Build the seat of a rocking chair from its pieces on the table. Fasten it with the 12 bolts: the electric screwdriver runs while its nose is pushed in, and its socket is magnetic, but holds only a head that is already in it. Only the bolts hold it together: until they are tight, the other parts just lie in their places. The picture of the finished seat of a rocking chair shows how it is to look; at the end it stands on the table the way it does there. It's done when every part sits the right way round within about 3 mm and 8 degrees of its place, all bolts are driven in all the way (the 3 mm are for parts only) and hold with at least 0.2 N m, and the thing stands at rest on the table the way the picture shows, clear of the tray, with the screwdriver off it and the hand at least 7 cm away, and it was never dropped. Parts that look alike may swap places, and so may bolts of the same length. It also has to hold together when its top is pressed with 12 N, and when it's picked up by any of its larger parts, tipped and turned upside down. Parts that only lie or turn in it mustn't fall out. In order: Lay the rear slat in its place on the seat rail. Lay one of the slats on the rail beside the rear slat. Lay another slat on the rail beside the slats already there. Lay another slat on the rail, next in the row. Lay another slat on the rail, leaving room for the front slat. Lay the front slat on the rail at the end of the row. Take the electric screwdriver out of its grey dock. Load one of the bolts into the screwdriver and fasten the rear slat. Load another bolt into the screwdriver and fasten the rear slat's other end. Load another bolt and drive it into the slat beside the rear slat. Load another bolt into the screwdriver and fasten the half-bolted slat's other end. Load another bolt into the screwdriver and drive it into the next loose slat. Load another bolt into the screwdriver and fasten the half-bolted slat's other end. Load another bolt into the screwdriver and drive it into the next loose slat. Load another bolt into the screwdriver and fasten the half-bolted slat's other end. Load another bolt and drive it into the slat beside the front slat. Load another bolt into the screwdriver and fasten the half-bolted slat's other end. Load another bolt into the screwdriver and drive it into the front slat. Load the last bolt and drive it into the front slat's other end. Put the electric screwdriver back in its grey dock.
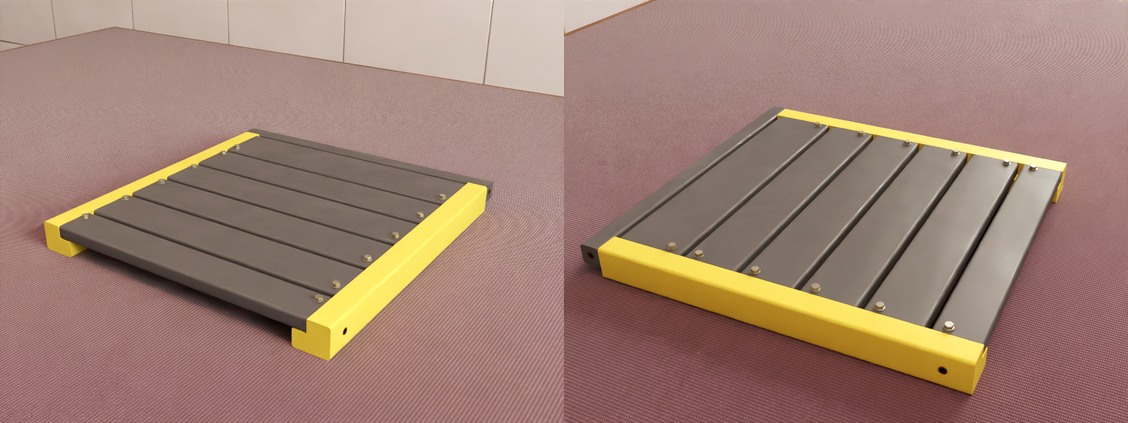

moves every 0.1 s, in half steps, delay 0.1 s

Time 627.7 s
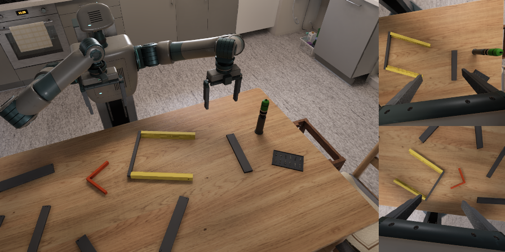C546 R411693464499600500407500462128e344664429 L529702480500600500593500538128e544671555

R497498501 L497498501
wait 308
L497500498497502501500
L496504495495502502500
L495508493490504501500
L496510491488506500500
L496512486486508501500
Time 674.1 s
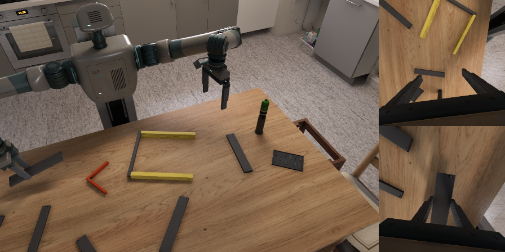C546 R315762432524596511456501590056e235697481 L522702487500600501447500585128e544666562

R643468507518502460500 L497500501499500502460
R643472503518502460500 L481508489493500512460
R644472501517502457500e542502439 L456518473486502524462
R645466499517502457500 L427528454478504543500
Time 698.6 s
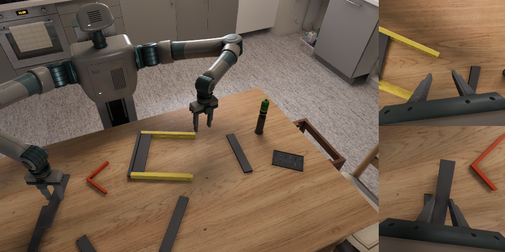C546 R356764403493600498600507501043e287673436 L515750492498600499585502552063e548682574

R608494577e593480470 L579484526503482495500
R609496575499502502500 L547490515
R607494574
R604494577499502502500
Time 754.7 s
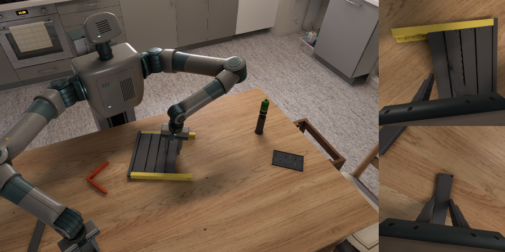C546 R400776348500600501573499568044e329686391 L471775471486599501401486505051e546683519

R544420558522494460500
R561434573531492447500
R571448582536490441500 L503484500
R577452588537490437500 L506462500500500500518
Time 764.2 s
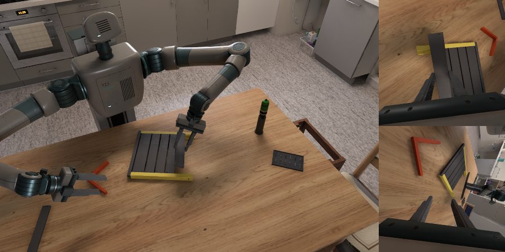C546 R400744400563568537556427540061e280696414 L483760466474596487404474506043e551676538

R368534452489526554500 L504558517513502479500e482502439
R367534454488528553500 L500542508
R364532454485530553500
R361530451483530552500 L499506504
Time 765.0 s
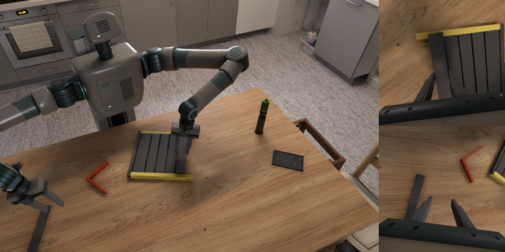C546 R354756382519598508596480518061e270696424 L484770468486599495401486505043e549677530

R408546469488520535500
R445546483493510520500
R477532493
R493516499
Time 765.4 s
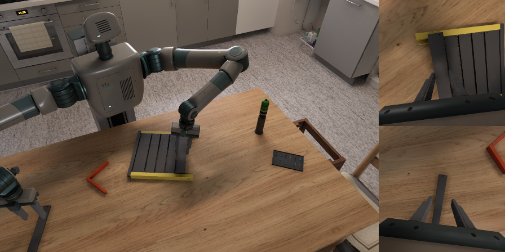C546 R339764377501600501600499507061e268697426 L484770468486599495401486505043e549677530

hold
hold
hold
hold
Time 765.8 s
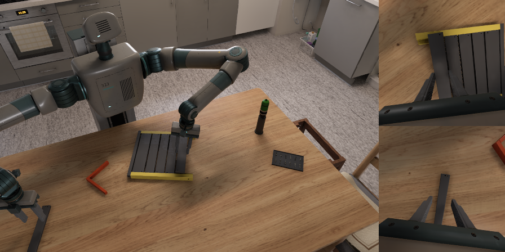C546 R338765377500600500600500508061e268697426 L484770468486599495401486505043e549677530

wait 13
L500498503
L500500506
L500502508
L499502510
L499502510
hold
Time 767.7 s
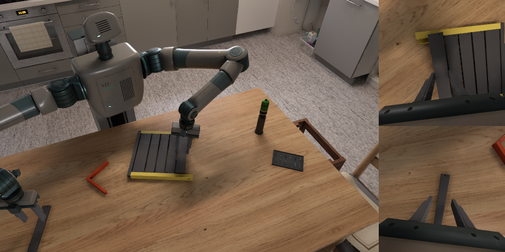C546 R338765377500600500600500508061e268697426 L484771469486599495401486505043e549677531

L499502504503500500500
L500504503506500500500
L500506503507500498500
L500506503508500500500
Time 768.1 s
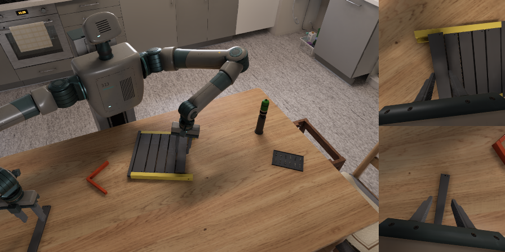C546 R338765377500600500600500508061e268697426 L484772470486599497401486505043e549677529

L500508503
L501508501
L500508500
L499506501
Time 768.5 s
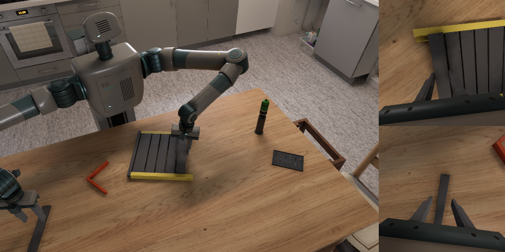C546 R338766377500600500600500508061e268697426 L484773470486599500401486504043e549678527

L499504501
L499502501
hold
hold
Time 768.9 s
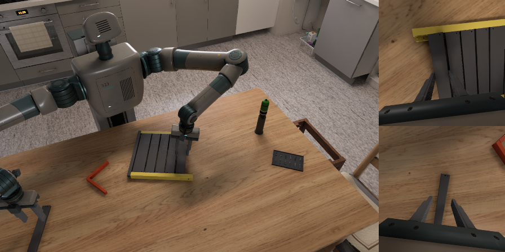C546 R338765377500600500600500508061e268697426 L484774470486599501401486504043e548679527

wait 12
L501498501500500500515
L501498501500500500508
hold
hold
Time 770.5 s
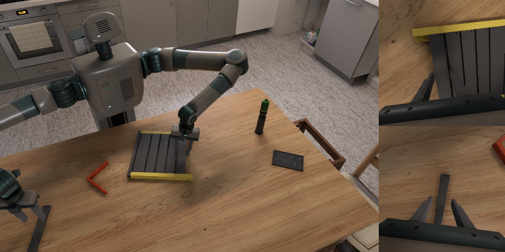C546 R338765377500600500600500508061e268697426 L484774469486599501401486504051e548679527

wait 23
R500502503
R502520504
R503540505
R503556505
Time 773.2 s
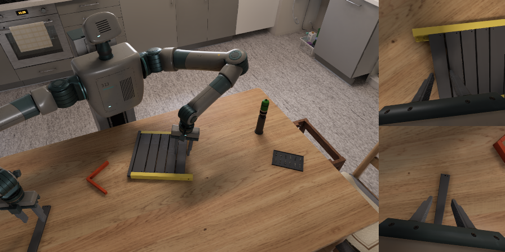C546 R338769377500600500600500508061e268697426 L484774469486599501401486504051e548679527

R502558504
R502550504
R500536503
R500520503
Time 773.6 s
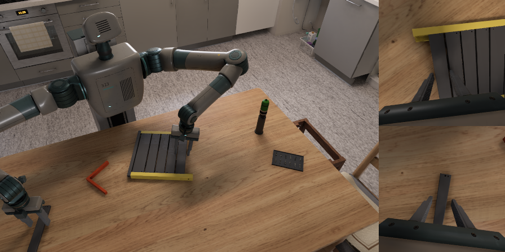C546 R339778377500600500600500508061e269698425 L484774469486599501401486504051e548679527

hold
hold
R501498501500500500460
R501496501500500500460
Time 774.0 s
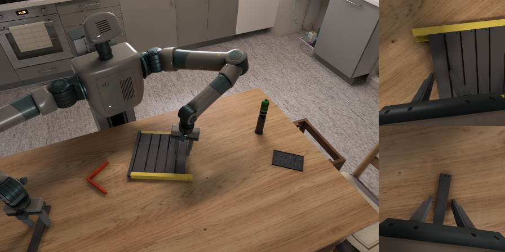C546 R338779377500600500600500508040e269699425 L484774469486599501401486504051e548679527

R501496501500500500460
hold
hold
hold
hold
R500498503
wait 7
R500482503
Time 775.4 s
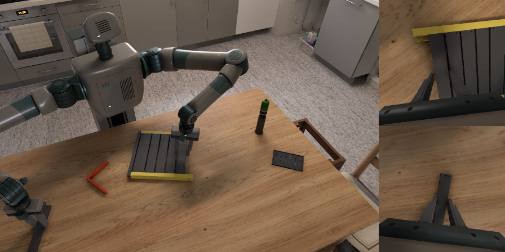C546 R339779377500600500600500508034e269699425 L484774469486599501401486504051e548679527

R500460503
R519436509502498491500
R545420519509492478500
R580422531516484464500
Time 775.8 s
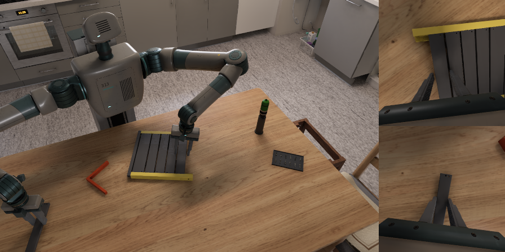C546 R341771378505600502599495509034e268698426 L484774469486599501401486504051e548679527

R607436545524478449500 L500500503
R624448554526476440500
R632454559529474435500
R632454559527474433500
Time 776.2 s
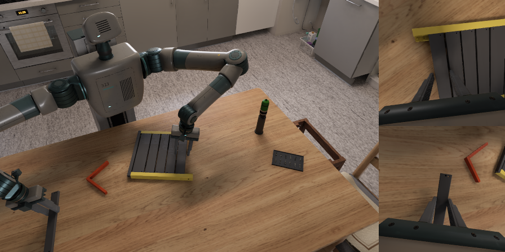C546 R361761387534592520590462519034e270697424 L484775469486599501401486504051e548679527

R632456559526476435500
R631456558522478436500 L501484501
R634454557519480439500e535508464 L504462501499500501509
R632454556515480441500 L509434490492498512500
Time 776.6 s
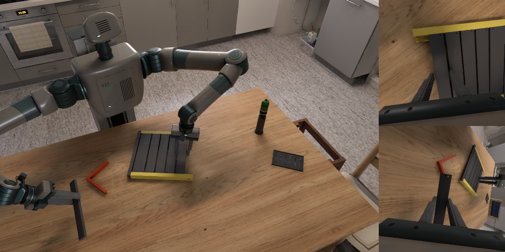C546 R384754396561569539566429523034e274699420 L484772469486599500401486504053e548677527

R632454556511482443500 L513410474483496528500
R628456555508484446500 L514404454471494544500
R625454552505486446500e553524456 L512408441464494556500
R621454551501488450500 L512416438460492563500
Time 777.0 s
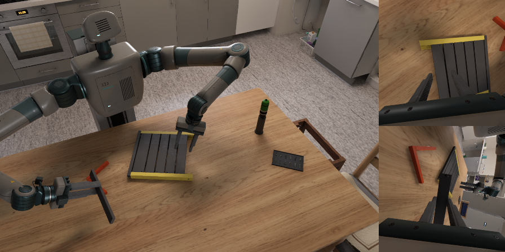C546 R406746405575544549537410524034e282702412 L486757463466593487406466505060e553679543

R619454547499490453500 L513420440457492566500
R619454547496492456500 L515418441456492568500
R616454547495492458500 L512416441454490566500
R615456549492494461500 L513416440454490566500e504586544
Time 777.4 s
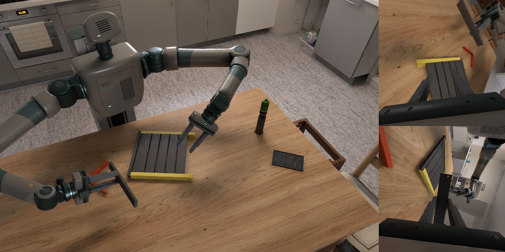C546 R427739413581524554511404527034e293708405 L488743452435567464426435514060e556693558

R615458549491494465500e584544460 L516416440456490568500
R616460550490496467500 L515416435456490568500e495602506
R620458545488496465500e601540462 L506412430456490568500
R620462545487496467500 L481424425461490559500
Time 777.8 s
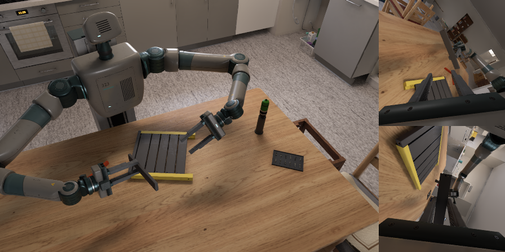C546 R447732421582511556490406533034e308715398 L490729441418526449454416530060e556708560

R617460546487496470500 L453436418470492546500
R602466542487498475500 L433458425481494531500
R579472535489500479500 L431478439
R551480524492500485500 L450492463
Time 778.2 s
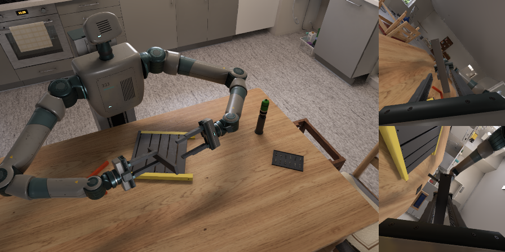C546 R465726428582502557475412539034e325722394 L481721428417501444471413541060e553721550

L472496483
R507494507
hold
hold
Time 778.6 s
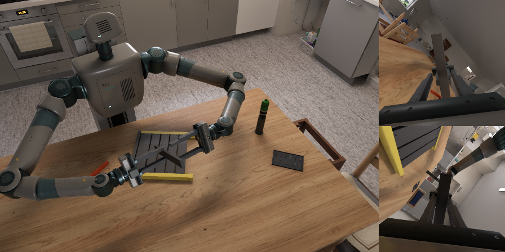C546 R469725430582500557471413541034e328723393 L478720426418500443472413541060e552722547

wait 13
L490496496
L481492488
L475492483
L473494482
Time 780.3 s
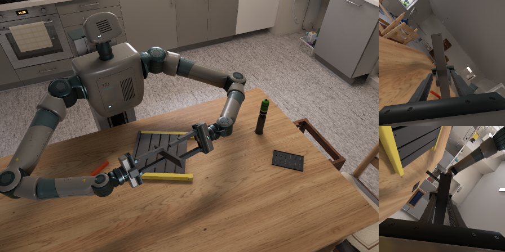C546 R469725430582500557471413541034e328723393 L476720424418500443472413541060e552722545

L479496487
hold
hold
L497496503500498500460
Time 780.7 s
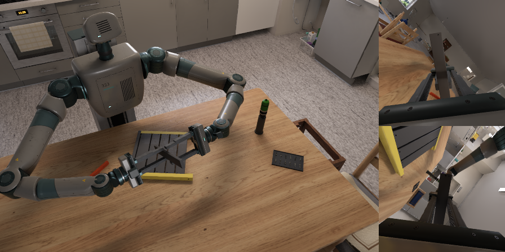C546 R469725429582500557471413541034e328723393 L473720422418500443472413541060e551722542

L499498501500498500460
L499498501500500500460
hold
hold
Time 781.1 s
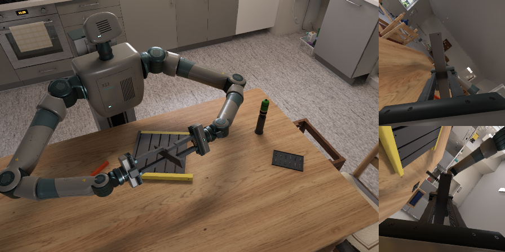C546 R469725430582500557471413541034e328723393 L473720422418500443472413541034e551722542

hold
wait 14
R500498503500500500526
hold
hold
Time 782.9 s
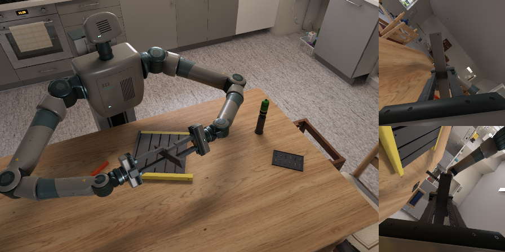C546 R469725430582500557471413541049e328723393 L473720422418500443472413541034e551722542

hold
R494498500 L500498503
R478498489 L512502516500500497500
R456500474 L529510537502500494500
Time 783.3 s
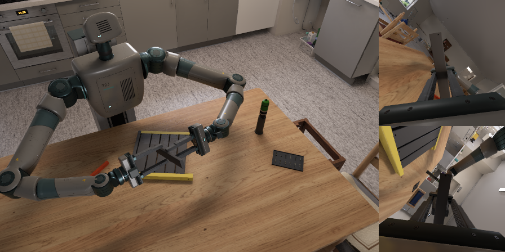C546 R468725429582500557471413541060e327723394 L474720422418500443471413541034e552722543

R428504457499500501500 L542534564506500487500
R406510446497500503500 L547562585510502477500
R392516438493500507500 L544588598520504462500e519438581
R386522436492500512500 L537598600528506450500
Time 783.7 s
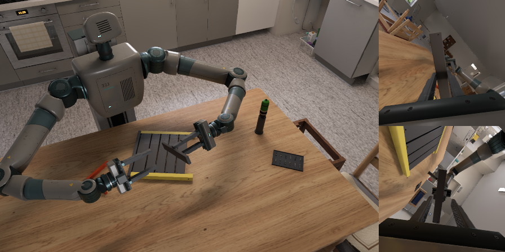C546 R454727420582502557473413542060e314721397 L481729435418514444461415536034e554717556

R383524439488500516500 L530596593536508441500
R380526442486500522500 L528588583542508435500
R378528445480498528500e425438527 L526580574543508431500
R375528442477498535500 L527572566544508429500e500388467
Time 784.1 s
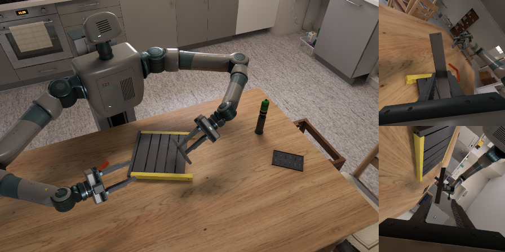C546 R433731410581517556484415549060e299713402 L486745450428553455434428520034e556699562

R375530439470498543500 L528566562546508431500
R375534439466500550500 L531558562546508431500
R376538443459500558500 L531556562546508431500e480404418
R378538445457500563500 L532554560543506434500
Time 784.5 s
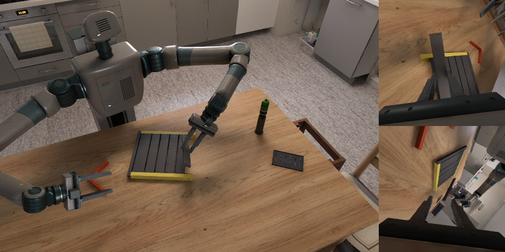C546 R411737399572548550506424565060e288702408 L491757461455587477410456509034e555682553

R384536447454500566500 L527560548536506444500
R389532447454500566500 L520568534527504457500
R392530447454500566500e508462494 L512562519515502474500
R392528444453500568500 L506546511
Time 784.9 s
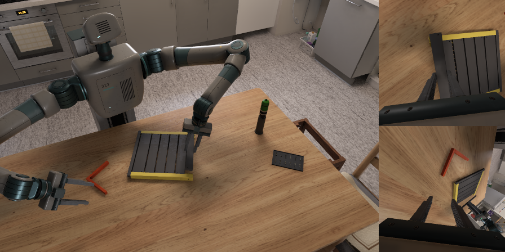C546 R391744390547582532530451581060e286696409 L495768467481598495402481505034e551675539

R393522445453500568500 L503522505
R398516449454500566500
R417510458461500556500 L500500503
R437504468469500544500
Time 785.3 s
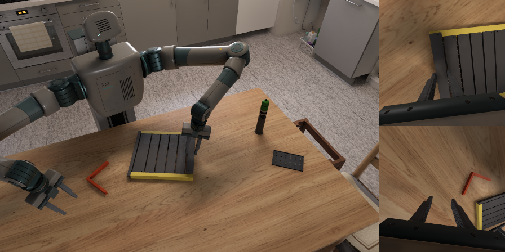C546 R374747381512599508543487590060e288692408 L495771468483598495402483505034e551675537

R463500481480498528500
R483498493
hold
R499498501
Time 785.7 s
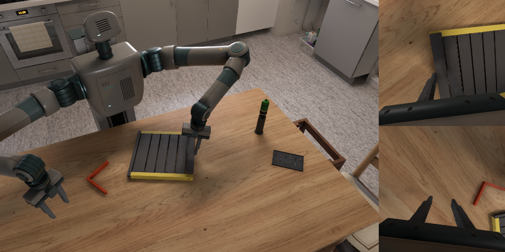C546 R369748378500600500543500590060e289692407 L495771468483598495402483505034e551675537

hold
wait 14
L499498507
L499498510
L499498513
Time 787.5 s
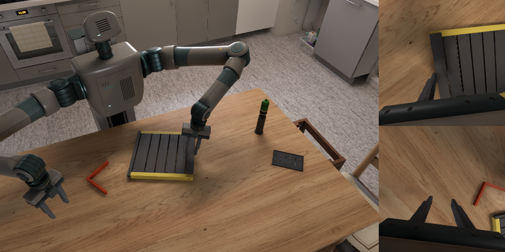C546 R369748378500600500543500590060e290692407 L495771468483598495402483505034e551675538

L499500510
L500500508501500501500
L500502506503500500500
L499502504506500500500
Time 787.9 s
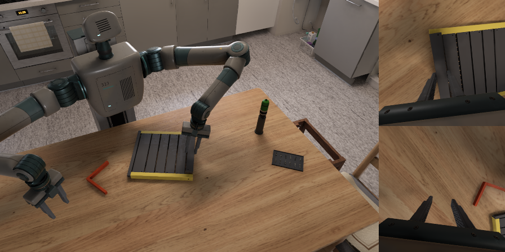C546 R369748378500600500543500590060e289692407 L495771469483598495402483505034e552676539

L499504504508500500500
L500508503508500500500
L500508503507500501500
L499510504
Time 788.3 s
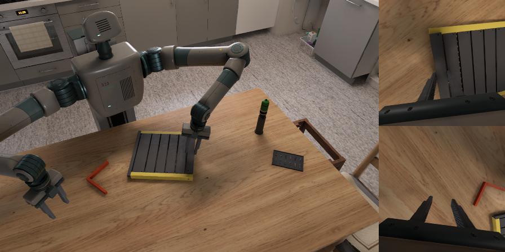C546 R369748378500600500543500590060e289692407 L495772469483599500402483504034e551676535

L499510504
L499510504
L500508503
hold
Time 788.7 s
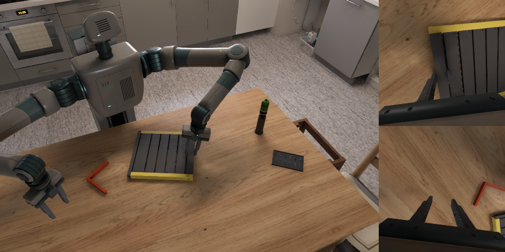C546 R369748378500600500543500590060e289692407 L495774469482598501402482504034e551677535

hold
hold
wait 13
L499500504501500499514
L499500504501500499508
